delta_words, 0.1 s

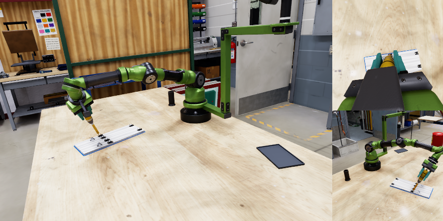R -395 329 970, -13 75 65, 73 -36 57, 33. Camera 473, -3 33 94, 100 8 0

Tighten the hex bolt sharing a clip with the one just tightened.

R right 8 up 6 away 11 tipnear 4 tipleft 2 close 33
